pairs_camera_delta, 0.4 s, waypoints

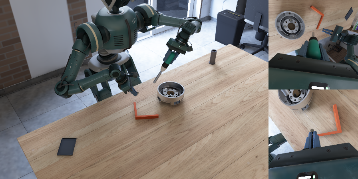R 4 22 1652, 52 59 62, 10 68 -72, 4. L 189 -161 1595, -47 77 44, -85 -25 -47, 35. Base. Camera 1130, -2 -79 -61

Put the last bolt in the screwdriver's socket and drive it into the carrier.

R: position x=+59 y=-20 z=+23 rotation rx=-5.4 ry=-4.6 rz=-8.3 grip=-4 | L: position x=+0 y=-1 z=+0 rotation rx=-0.1 ry=-0.1 rz=+0.1 grip=-19 | base forward=+0 left=+0 turn_left=+0.0
